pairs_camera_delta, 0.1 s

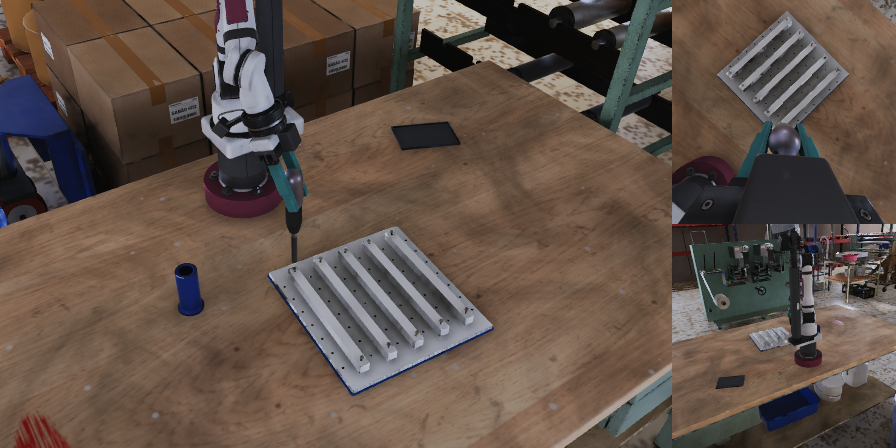R -67 -46 1214, 30 79 54, -33 61 -72, 34. Camera 968, 3 -76 -65

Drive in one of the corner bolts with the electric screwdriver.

position x=-1 y=+5 z=+5 grip=-34
